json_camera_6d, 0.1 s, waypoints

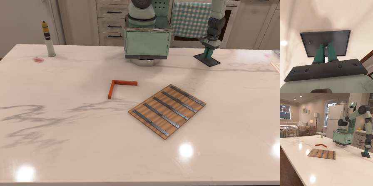R 430 -231 1319, -3 78 63, -62 -51 60, 16. Camera 649, 4 -78 -62
{"arm": {"position": [0.430, -0.231, 1.319], "rotation": [-0.787, 0.366, -0.496, -0.615, -0.512, 0.599], "gripper": 0.016}}

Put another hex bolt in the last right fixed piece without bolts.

{"arm": {"position": [0.430, -0.232, 1.319], "rotation": [-0.707, 0.426, -0.565, -0.707, -0.464, 0.534], "gripper": 0.016}}
